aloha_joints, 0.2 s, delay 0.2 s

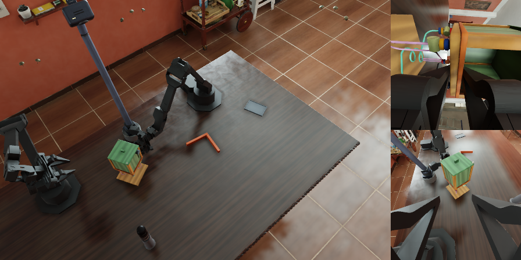R joints -13 -44 122 51 105 -87, 192 -344 313, 3 76 -65, 100 -5 -1, 50. L joints 79 30 114 6 -54 86, 185 -97 113, 27 -96 0, 0 0 100, 14. Camera 941 -272 1317, -46 34 -82, 63 77 -3
[1.386, 0.525, 1.993, 0.111, -0.945, 1.507, 0.21, -0.222, -0.768, 2.136, 0.885, 1.837, -1.523, 0.76]

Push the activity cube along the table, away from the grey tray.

[1.386, 0.543, 1.988, 0.100, -0.956, 1.513, 0.15, -0.222, -0.768, 2.136, 0.885, 1.837, -1.523, 0.77]
